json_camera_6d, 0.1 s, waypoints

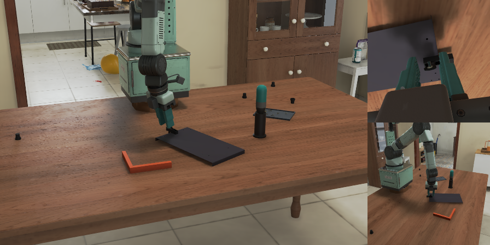R -61 -1 1773, 19 85 50, -65 -27 71, 30. Camera 685, -1 -94 -35
{"arm": {"position": [-0.061, -0.001, 1.773], "rotation": [-0.735, 0.457, -0.501, -0.652, -0.272, 0.708], "gripper": 0.030}}

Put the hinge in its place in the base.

{"arm": {"position": [-0.059, -0.004, 1.775], "rotation": [-0.753, 0.319, -0.576, -0.655, -0.271, 0.705], "gripper": 0.030}}
